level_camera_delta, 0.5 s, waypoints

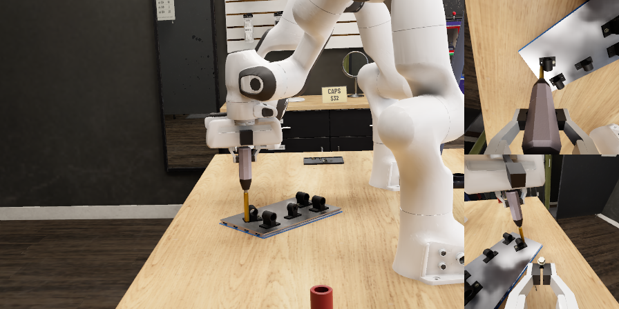R 6 427 2001, -35 19 -92, -93 1 35, 3. L 13 406 1783, -1 100 1, 99 1 12, 33. Camera 600, -1 22 98, 100 5 0

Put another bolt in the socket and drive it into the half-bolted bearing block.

R500500500500500500498 L501504499500500498490
